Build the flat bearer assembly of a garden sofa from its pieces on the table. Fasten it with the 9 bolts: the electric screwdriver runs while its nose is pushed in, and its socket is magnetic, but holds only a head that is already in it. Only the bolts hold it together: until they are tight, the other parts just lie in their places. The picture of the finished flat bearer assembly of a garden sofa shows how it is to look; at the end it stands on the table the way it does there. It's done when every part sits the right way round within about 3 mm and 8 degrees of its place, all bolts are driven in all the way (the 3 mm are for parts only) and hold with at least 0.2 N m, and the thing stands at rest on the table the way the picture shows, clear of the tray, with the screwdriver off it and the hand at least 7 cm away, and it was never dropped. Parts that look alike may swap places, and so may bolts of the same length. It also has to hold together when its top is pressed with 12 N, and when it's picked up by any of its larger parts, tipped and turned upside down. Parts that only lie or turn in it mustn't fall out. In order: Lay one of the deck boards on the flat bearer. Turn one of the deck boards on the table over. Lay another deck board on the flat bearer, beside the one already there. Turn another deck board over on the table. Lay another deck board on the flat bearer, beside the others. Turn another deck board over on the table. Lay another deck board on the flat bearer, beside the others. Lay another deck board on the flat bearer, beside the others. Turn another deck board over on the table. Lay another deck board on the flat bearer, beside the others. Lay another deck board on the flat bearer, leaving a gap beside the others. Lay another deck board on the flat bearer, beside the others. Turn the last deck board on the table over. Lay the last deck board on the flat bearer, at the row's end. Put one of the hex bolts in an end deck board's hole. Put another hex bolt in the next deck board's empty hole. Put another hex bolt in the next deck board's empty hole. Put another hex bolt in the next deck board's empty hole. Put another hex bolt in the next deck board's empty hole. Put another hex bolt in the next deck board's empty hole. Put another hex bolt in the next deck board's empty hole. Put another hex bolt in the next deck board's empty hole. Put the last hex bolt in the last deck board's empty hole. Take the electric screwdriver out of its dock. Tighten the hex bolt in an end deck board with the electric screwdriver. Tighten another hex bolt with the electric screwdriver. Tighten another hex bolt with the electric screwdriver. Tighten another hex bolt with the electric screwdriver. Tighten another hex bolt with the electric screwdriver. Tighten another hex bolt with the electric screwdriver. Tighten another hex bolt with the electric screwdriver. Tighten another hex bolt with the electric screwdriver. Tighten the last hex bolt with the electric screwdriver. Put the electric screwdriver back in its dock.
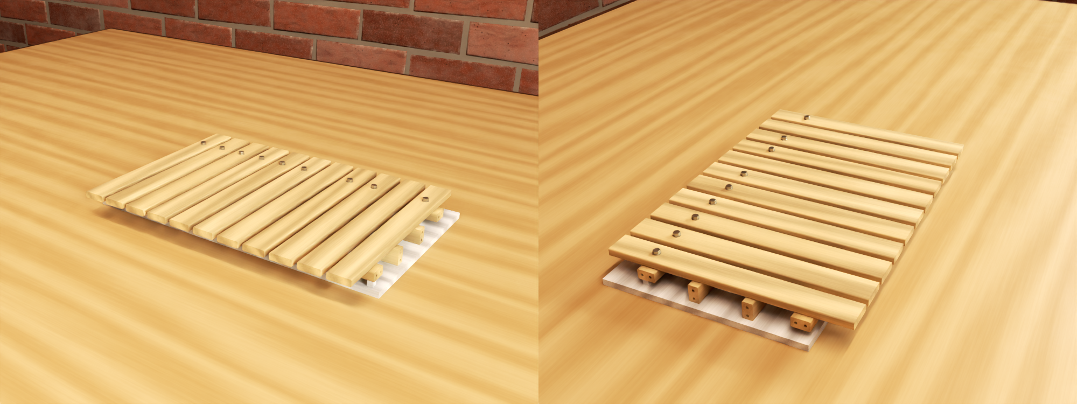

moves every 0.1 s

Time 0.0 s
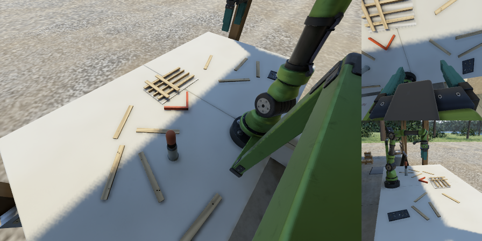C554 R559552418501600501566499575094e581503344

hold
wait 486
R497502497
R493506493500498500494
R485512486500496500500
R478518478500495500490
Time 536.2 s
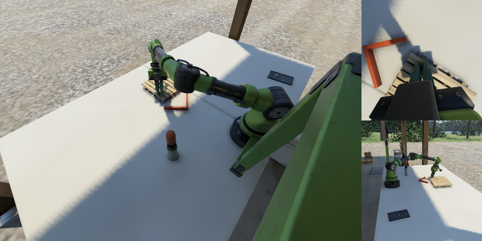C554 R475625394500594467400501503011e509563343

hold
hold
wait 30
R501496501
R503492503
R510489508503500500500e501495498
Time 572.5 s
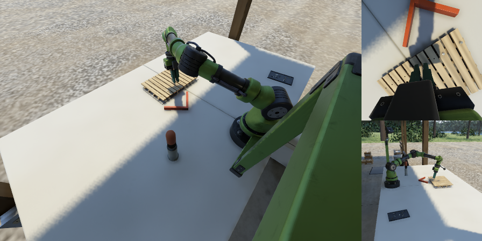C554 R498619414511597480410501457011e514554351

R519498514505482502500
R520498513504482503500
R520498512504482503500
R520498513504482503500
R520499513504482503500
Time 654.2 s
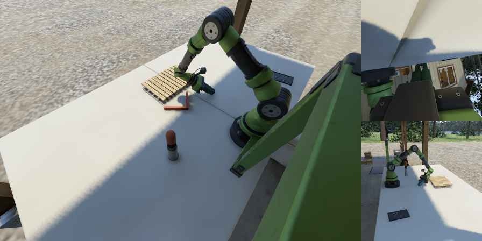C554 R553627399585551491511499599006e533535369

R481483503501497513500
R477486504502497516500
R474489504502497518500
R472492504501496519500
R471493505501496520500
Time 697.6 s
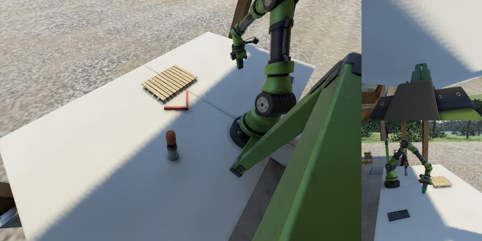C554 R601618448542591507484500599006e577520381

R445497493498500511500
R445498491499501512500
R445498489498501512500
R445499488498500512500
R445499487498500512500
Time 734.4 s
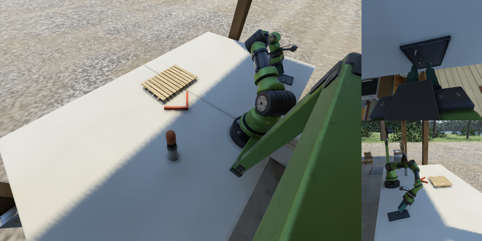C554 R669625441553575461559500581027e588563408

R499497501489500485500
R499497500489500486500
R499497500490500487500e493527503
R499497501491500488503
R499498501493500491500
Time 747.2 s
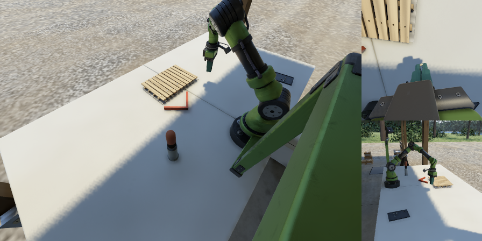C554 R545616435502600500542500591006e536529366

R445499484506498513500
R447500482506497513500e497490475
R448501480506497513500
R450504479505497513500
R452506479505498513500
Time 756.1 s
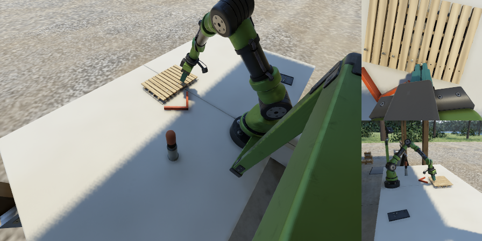C554 R507622420468594512535500594006e534523350

R498506500
R499507500
R500506501
hold
R499501500
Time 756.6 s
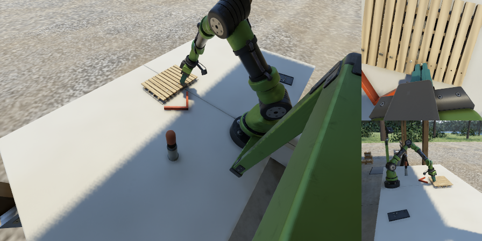C554 R507624420468594512535500594006e533524351

hold
R499501499
hold
hold
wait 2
R500501501
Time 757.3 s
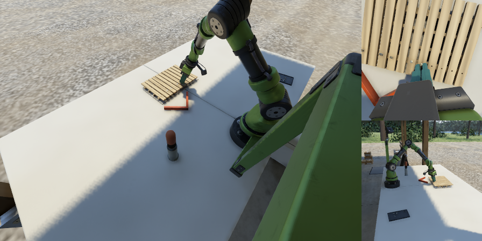C554 R506625420468594512535500594006e533525351

hold
R500501500
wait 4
R500500500500500500514
R500500500500500500505
hold
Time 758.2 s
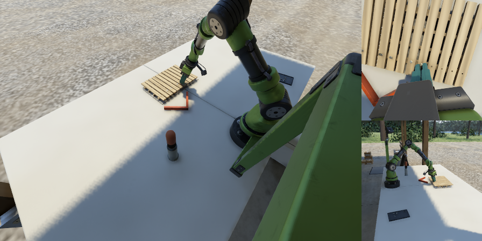C554 R506625420468594512535500594006e533525351

hold
hold
hold
hold
hold
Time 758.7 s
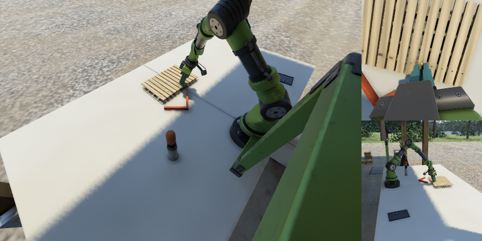C554 R506625420468594512535500594011e533525351

hold
hold
hold
hold
hold
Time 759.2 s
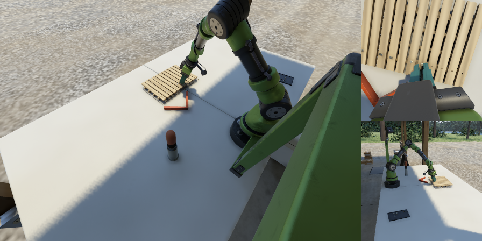C554 R506625420468594512535500594011e533525351

hold
hold
hold
hold
hold
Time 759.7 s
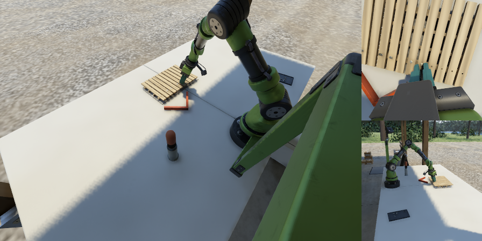C554 R506625420468594512535500594011e533525351

hold
hold
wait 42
R501497500
R503492501500501499500
R512488505499502498500
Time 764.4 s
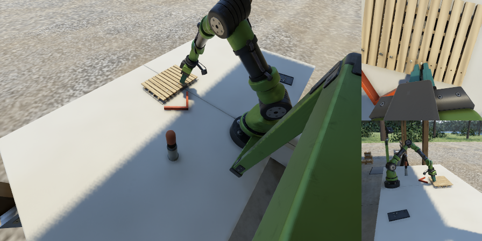C554 R507624420468594513536500593011e534524351

R523487510499503497505
R536489515498506495500
R544493518497507494503
R548495519497507494500e504502515
R550497519497508494500
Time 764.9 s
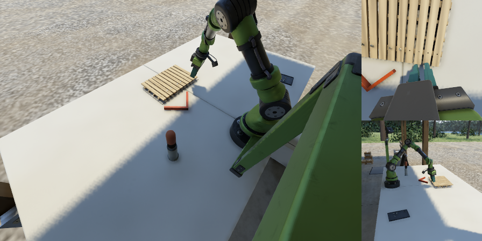C554 R523619427477597512544500590016e537523355

R550498517496508493500
R551499516496507493503
R552499514496507494500e506506520
R552499513496507494504
R552500512496507494500
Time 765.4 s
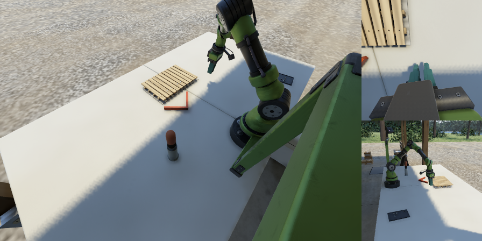C554 R553618436490599506557500582018e541525366

R553500512496507494500
R553499511496508494500e511509523
R552498508496508494500
R553498506496507495500
R553500505495507495504e516511524
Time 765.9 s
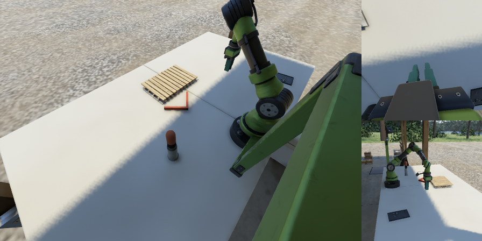C554 R582617441501600499568500574018e548529379

R553501504495507495500
R552501502495507495505
R552501500496507495500
R552501498496507495500e521514520
R552502497495507496500
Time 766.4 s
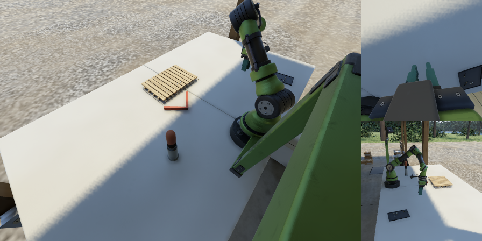C554 R610617442509599489577500564023e559536391

R552502496495507496500
R552503496495507496500
R552503496494507496504e530520519
R552504495494507496500
R553505493495507496505
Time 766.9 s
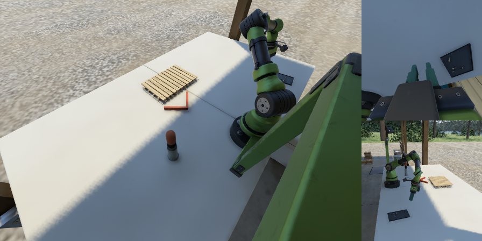C554 R638619440514596477585501553023e575545401

R552505492495506496500
R551505491494506496500
R551505489494507497500
R550506487494507497500e543526503
R544508488495506497500
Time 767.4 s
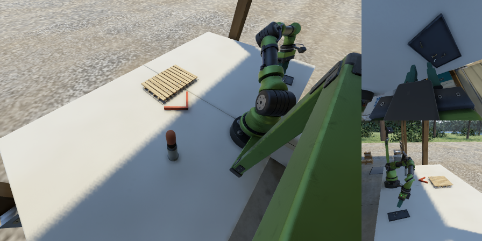C554 R666622434516592465591501542028e598557405

R535510491496505498505
R522509494498503499500
R511506497499501499500
R503503500
R501501500500500499497
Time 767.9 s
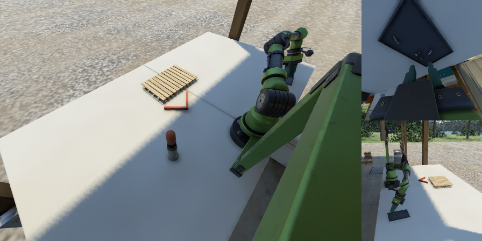C554 R676625432516590460593500537033e609564404

hold
hold
hold
hold
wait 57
R500500500500500500491
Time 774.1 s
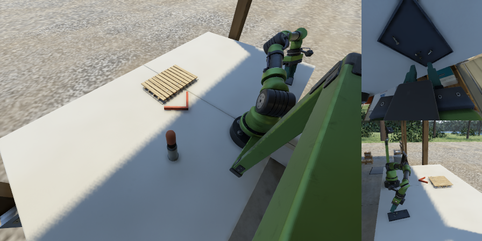C554 R676625432516590460593500537030e609564404

R500502500
R500505500500501500482
R500508501
R499510501
R499509500
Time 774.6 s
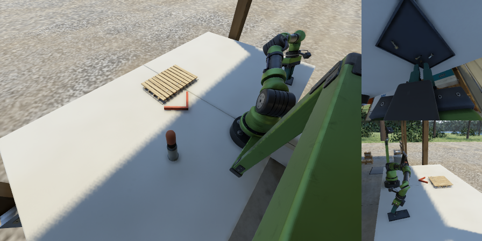C554 R676629432516590460593500536012e609566404

R500505499
R501502499
R500501500
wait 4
R500500500500500500488
hold
hold
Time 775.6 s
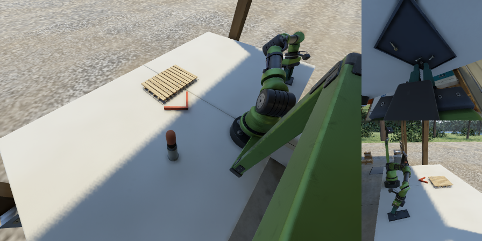C554 R676630432516590460593500536012e609566405

hold
hold
hold
hold
hold
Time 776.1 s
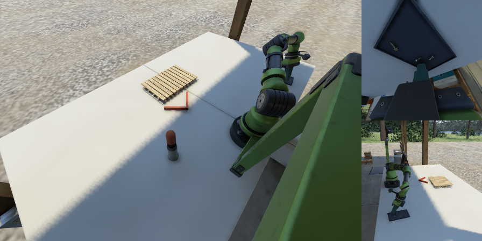C554 R676630432516590460593500536000e609566405

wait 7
R500499500
R500499501500501500500
hold
hold
hold
hold
R500500500500500500514
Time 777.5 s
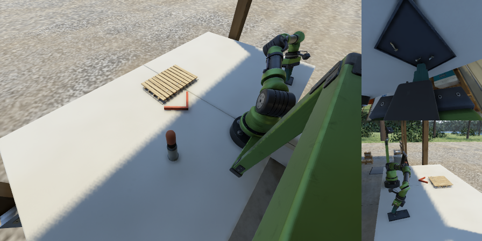C554 R676630432516590460594500535000e609567404

R500500500500500500513
hold
hold
hold
R500493499
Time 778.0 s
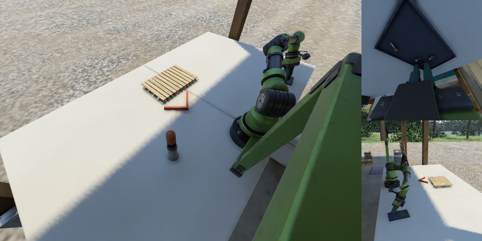C554 R676630432516590460594500535013e609567404

R500482499
R500482500
R500491500
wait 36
R500500500500500500517
hold
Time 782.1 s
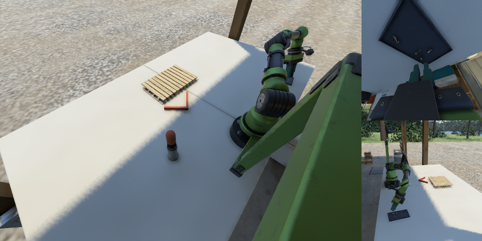C554 R676624432516590460594500535013e609564404

hold
hold
hold
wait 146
R500499500
R500495500501500501500
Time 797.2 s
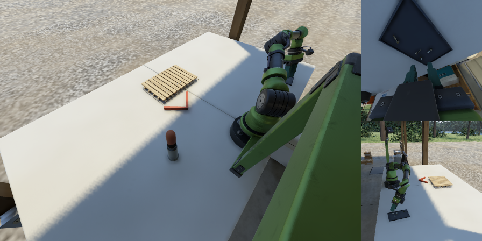C554 R676624432516590460594500535030e609564404

R500491501503500501500
R499489501506500502500
R498490502509501504500
R499494502513502505500e494484497
R500498502516502505500
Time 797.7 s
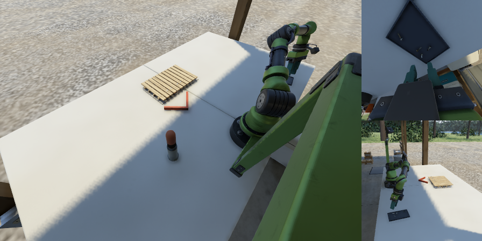C554 R676620432510596472594500534030e608557402

R499500503518502506500e494484496
R499501504518502506500e496488497
R499502504517502506500e497491497
R499502503517501506500e498492497
R500502503518502505500e499494498
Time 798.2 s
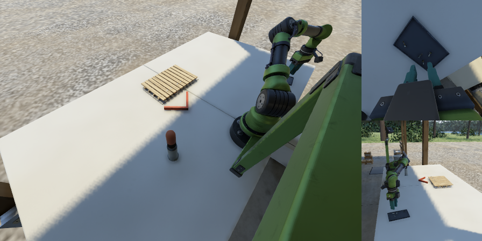C554 R675620434499600501595500531030e606550401

R500503503518502505500e500496498
R500504503518502505500e502499499
R500505503516502505500e504502500
R500508503514501504500e504506501
R500509503511501503500e503509503
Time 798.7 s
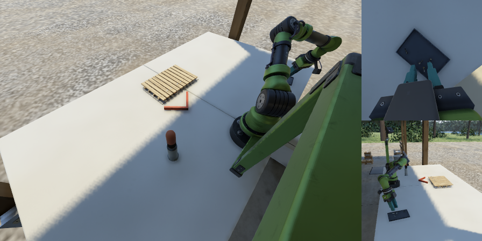C554 R675623436490593534596500528030e607550400

R500508501506501502500
R500505501502500501500e501508503
hold
hold
hold
hold
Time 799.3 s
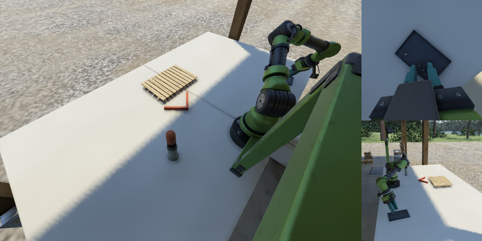C554 R675626436488591539596500528030e607553401

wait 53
R500501500501500500495
R500502500
R500505499500500500485
R501508499
R501511500500500500483e501511504
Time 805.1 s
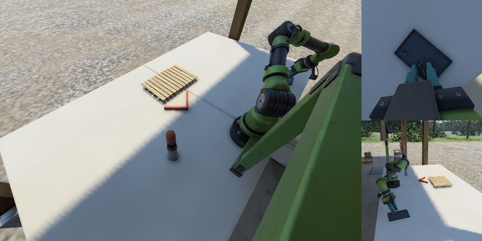C554 R675628436488591540596500528019e608554402

R501510500
R500508500
R500505500
R500503500
hold
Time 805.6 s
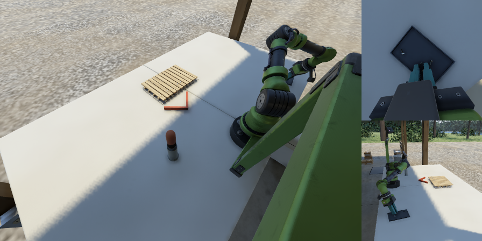C554 R675631436488591540596500528013e608557403

hold
hold
hold
hold
hold
R500500500500500500487
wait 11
R500499500
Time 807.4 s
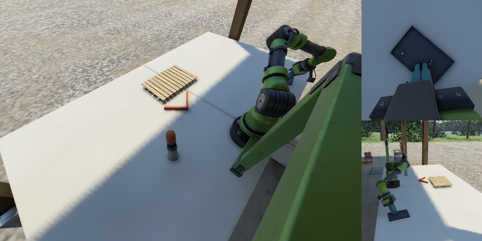C554 R675631436488591540596500528006e608557403

R498494500500499500500
R492488501500497500500
R479483501500493500500
R465481501499489500500e475480499
R453483500499485500500
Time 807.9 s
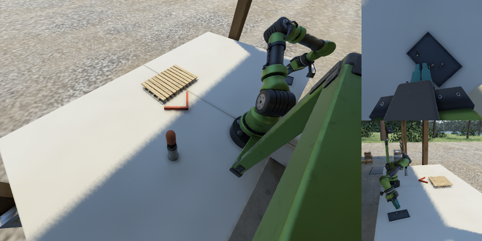C554 R667625436485591539593500537006e602551402

R447488500499482501500
R444493500500481501500e467480495
R443497501500481501500
R443501502500481500500
R444504501499480500500e469489493
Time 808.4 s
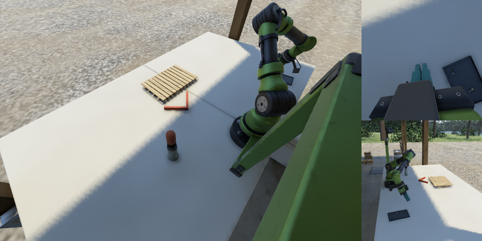C554 R634621437472591530573500568006e584540399

R445508500499481500500
R448513500500482501500
R455516501500484501500
R466517500500488500500e490496496
R480516500500493500500
